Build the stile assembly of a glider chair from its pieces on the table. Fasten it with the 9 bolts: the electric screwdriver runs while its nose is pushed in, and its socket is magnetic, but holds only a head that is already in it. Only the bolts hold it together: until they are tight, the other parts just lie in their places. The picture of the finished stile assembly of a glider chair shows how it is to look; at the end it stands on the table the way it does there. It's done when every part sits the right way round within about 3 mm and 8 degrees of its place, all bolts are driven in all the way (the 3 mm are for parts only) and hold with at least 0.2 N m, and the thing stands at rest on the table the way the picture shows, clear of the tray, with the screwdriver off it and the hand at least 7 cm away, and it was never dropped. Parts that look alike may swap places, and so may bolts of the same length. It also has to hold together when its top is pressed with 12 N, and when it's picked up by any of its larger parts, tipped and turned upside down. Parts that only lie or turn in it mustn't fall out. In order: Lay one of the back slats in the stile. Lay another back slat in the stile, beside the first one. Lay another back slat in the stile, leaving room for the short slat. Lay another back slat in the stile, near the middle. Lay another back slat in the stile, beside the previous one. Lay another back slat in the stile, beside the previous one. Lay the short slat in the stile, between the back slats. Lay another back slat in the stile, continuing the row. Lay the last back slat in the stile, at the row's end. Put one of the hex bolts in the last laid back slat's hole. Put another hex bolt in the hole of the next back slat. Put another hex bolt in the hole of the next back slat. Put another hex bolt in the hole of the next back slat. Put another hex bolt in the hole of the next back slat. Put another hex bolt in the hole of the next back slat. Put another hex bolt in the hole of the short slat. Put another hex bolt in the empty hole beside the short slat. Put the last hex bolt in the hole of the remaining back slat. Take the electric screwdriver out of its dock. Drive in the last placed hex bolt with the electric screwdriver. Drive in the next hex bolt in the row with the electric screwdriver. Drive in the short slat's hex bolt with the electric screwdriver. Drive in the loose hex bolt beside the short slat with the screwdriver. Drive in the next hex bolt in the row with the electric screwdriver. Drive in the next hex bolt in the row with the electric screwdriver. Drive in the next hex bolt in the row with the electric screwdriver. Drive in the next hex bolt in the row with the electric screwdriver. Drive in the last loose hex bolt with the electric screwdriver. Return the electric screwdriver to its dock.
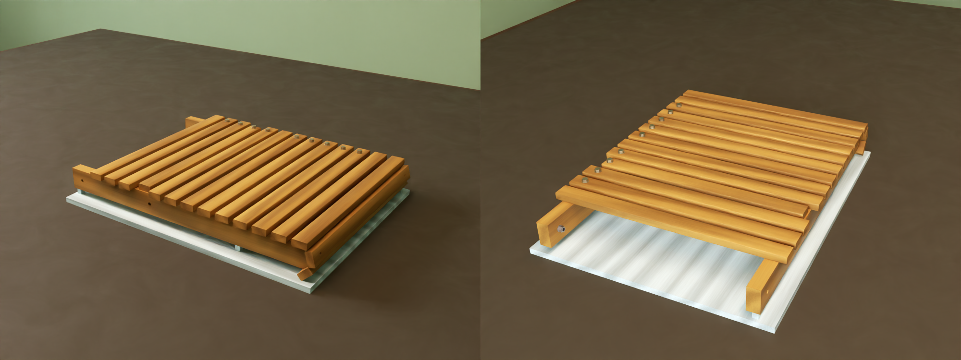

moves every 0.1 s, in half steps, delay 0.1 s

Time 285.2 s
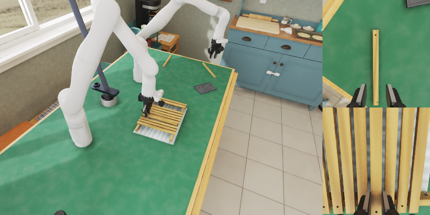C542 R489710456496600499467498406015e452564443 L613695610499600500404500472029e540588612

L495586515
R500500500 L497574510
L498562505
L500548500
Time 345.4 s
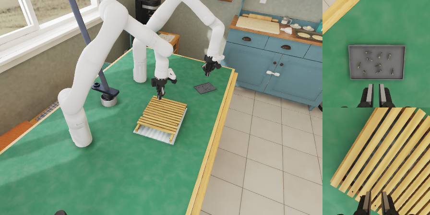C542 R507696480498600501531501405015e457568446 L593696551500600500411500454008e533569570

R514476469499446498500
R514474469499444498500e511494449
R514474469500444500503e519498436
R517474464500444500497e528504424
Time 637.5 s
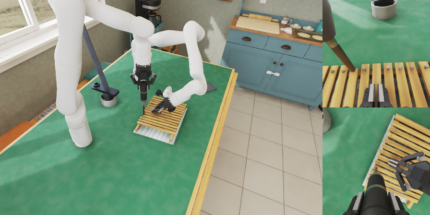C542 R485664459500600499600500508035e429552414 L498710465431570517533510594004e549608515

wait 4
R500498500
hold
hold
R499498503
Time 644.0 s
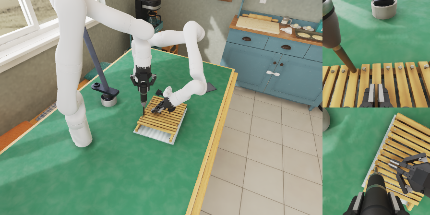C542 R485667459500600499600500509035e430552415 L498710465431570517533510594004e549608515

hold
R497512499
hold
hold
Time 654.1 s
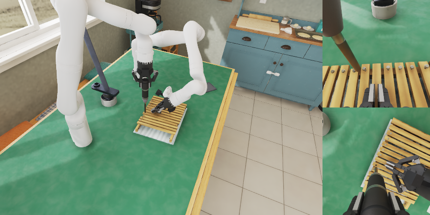C542 R487662462500600499600500508035e430552415 L498710465431570517533510594004e549608515

R499498504500516500500
R500500506500530500500
R500500506500536500500
R500500506500534500500
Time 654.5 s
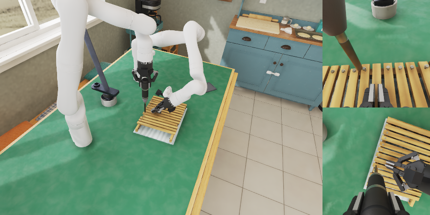C542 R487662462500600499600500497035e430552416 L498710465431570517533510594004e549608515

R500500506500520500500
R500502506
R499504504
R499504503
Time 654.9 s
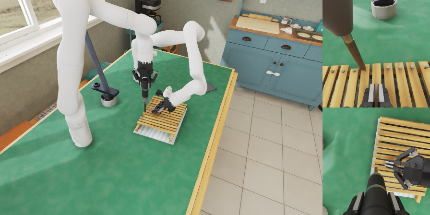C542 R487663464500600499598500481035e431552417 L498710465431570517533510594004e549608515

R500504500
R500502500
hold
hold
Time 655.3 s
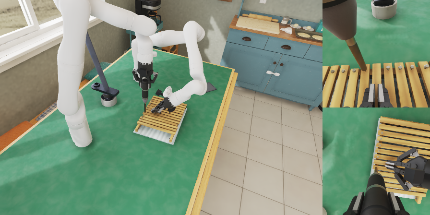C542 R487664464500600499598500481035e432553417 L498710465431570517533510594004e549608515

R500498500
hold
R502498499
hold
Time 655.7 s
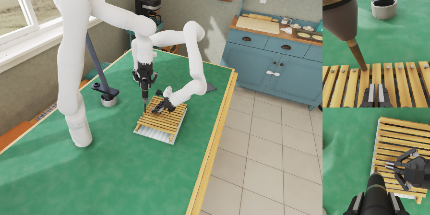C542 R487665464500600500598500481035e432553417 L498710465431570517533510594004e549608515

hold
R500498500
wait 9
R500504500
R500508500
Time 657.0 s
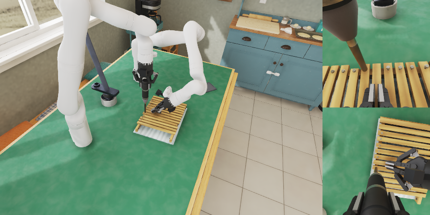C542 R487665464500600500598500481035e432553417 L498710465431570517533510594004e549608515

R500510500
hold
R500510500
hold
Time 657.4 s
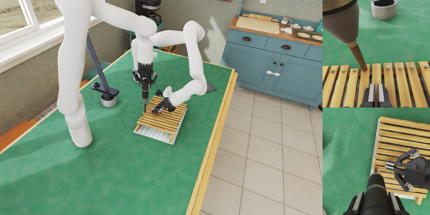C542 R487665464500600499598500481035e433553417 L498710465431570517533510594004e549608515

R499510498
hold
hold
R500508500
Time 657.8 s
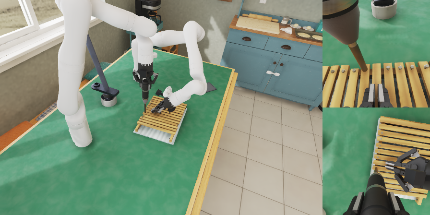C542 R487666464500600500598500482035e433553417 L498710465431570517533510594004e549608515

R500510500
hold
hold
hold
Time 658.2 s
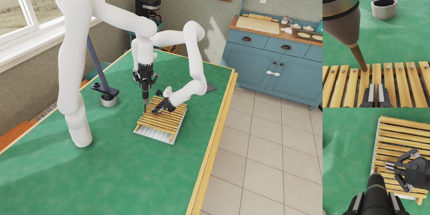C542 R487666464499600499598500482035e433553418 L498710465431570517533510594004e549608515

R499510498
hold
hold
hold
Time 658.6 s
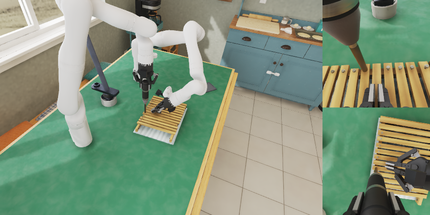C542 R487666464499600499598500482035e433553418 L498710465431570517533510594004e549608515

hold
hold
R500510500
hold
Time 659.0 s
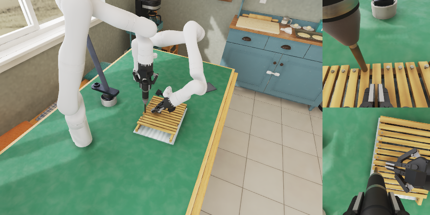C542 R487666464499600499598500481035e433553417 L498710465431570517533510594004e549608515

hold
R499510498
hold
hold
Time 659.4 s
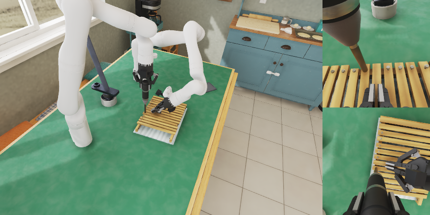C542 R487666464499600499598500482035e433553418 L498710465431570517533510594004e549608515

hold
hold
R497510499
hold
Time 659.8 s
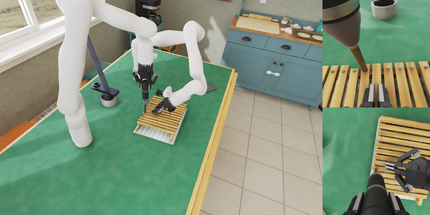C542 R487667464499600499598500481035e433553418 L498710465431570517533510594004e549608515

hold
R500510500
hold
R500512500
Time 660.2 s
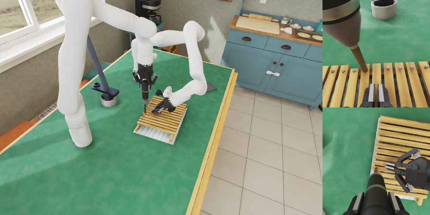C542 R487667464500600499598500481035e433553418 L498710465431570517533510594004e549608515

hold
hold
hold
R499510498
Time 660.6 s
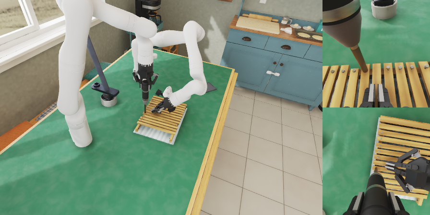C542 R487667464500600499598500481035e434553418 L498710465431570517533510594004e549608515

hold
R499510498
hold
hold
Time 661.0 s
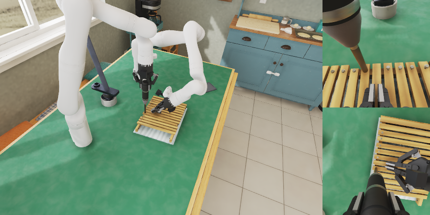C542 R487667464500600499598500483035e433553418 L498710465431570517533510594004e549608515

R499512498
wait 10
R499508498
R499496498
R500484500
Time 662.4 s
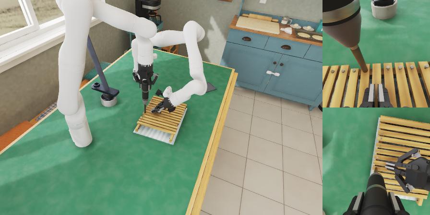C542 R487667464500600499598500482035e433553418 L498710465431570517533510594004e549608515

R504476505
R508472510
R513480517
R513494519
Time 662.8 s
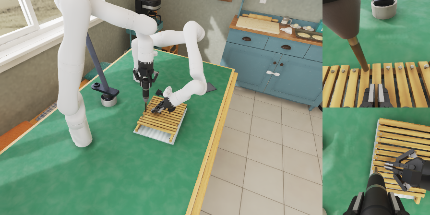C542 R488663465500600500598500481035e432553418 L498710465431570517533510594004e549608515

hold
hold
hold
hold
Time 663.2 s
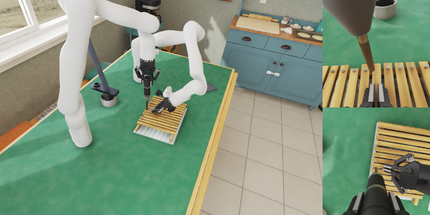C542 R489662467500600499598500481035e435554418 L498710465431570517533510594004e549608515

hold
hold
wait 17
R501498502500496500500
R501498508500484500500
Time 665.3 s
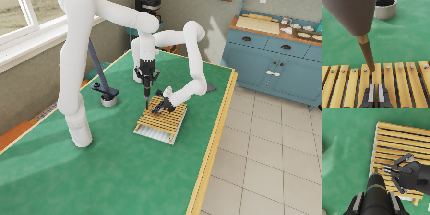C542 R489662467500600499598500482035e435554418 L498710465431570517533510594004e549608515

R501498515500472500500
R499498515500468500500
R501498515500468500500
R501498515500468500500
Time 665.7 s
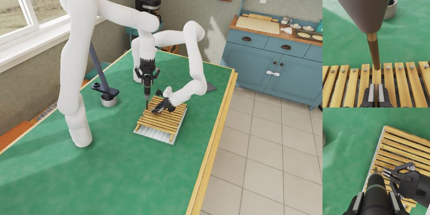C542 R489663470500600499600500501035e437554419 L498710465431570517533510594004e549608515

R501498515500468500500
R501500515500468500500
R500500513500472500500
R502500510
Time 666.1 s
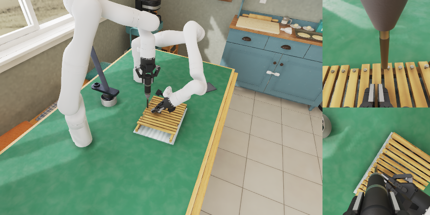C542 R490663473500600499597500524035e439555419 L498710465431570517533510594004e549608515

R500502506
R501504504
R500504500
R500502500
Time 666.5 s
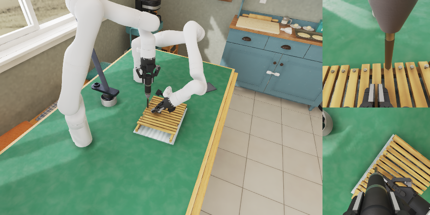C542 R490664474500600499596500528035e441556419 L498710465431570517533510594004e549608515

R500502500
hold
R500500500
hold
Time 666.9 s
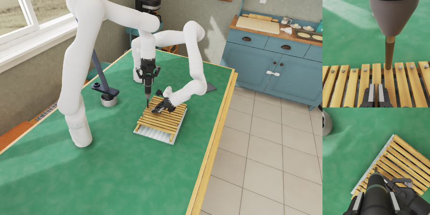C542 R490665474500600499596500528035e441556419 L498710465431570517533510594004e549608515

hold
hold
R502498499
hold
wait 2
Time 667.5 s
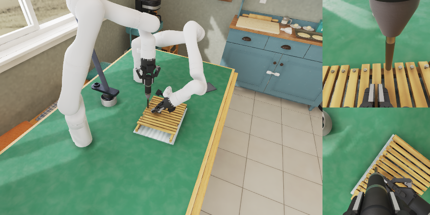C542 R490665474500600499596500528035e441556419 L498710465431570517533510594004e549608515

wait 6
R500502500
R500508500
R500514500
hold
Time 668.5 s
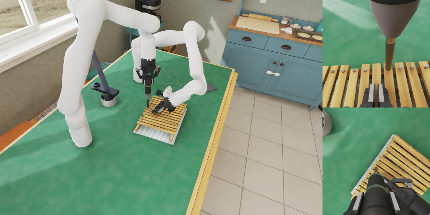C542 R490665474500600499596500528035e442556419 L498710465431570517533510594004e549608515

R499510498
hold
R499510498
R499510498
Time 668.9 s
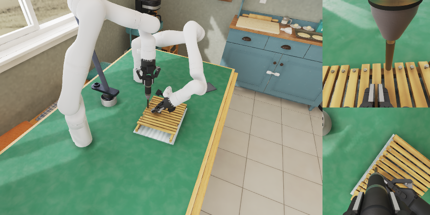C542 R490666475500600499596500528035e442556420 L498710465431570517533510594004e549608515

hold
R499512498
hold
hold
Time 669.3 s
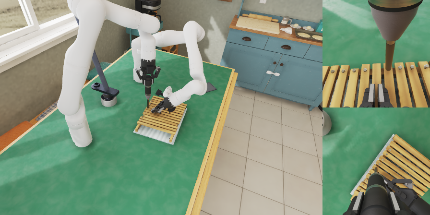C542 R490666475500600499596500528035e442556420 L498710465431570517533510594004e549608515

R499512498
hold
R499512498
hold
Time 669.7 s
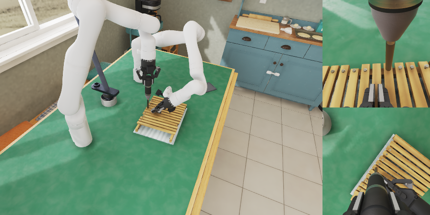C542 R490666475500600499596500528035e442556420 L498710465431570517533510594004e549608515

R499514498
hold
R499512498
hold
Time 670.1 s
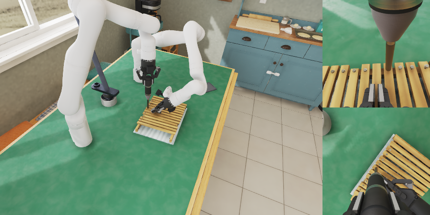C542 R490666475500600499596500528035e442556420 L498710465431570517533510594004e549608515

hold
R499512498
hold
R499512498
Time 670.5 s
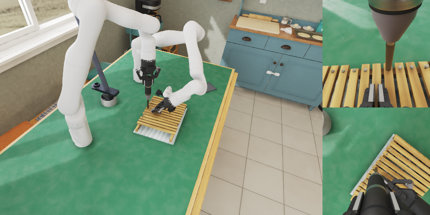C542 R490666475500600499596500528035e442556420 L498710465431570517533510594004e549608515

hold
R499512498
hold
R499512498
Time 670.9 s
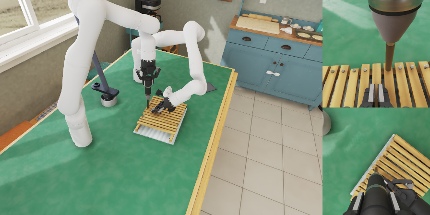C542 R490666475500600499596500528035e442556420 L498710465431570517533510594004e549608515

hold
R499512498
hold
R499512498
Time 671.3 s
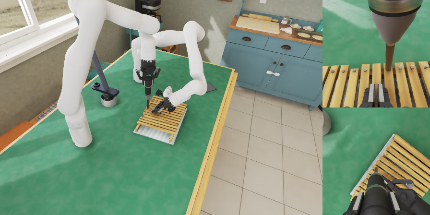C542 R490667475500600499596500528035e442556420 L498710465431570517533510594004e549608515

hold
R499512498
hold
hold
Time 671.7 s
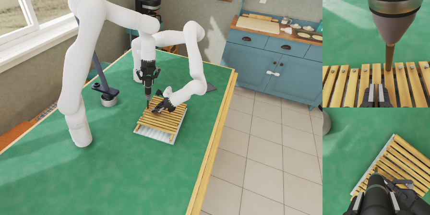C542 R490667474500600499596500528035e442556420 L498710465431570517533510594004e549608515

R499512498
hold
hold
R499512498
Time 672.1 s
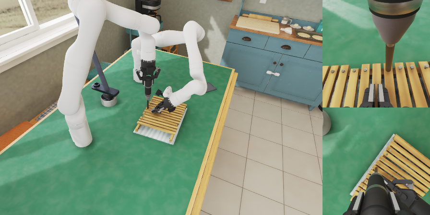C542 R490667474500600499596500528035e442556420 L498710465431570517533510594004e549608515

hold
hold
hold
hold
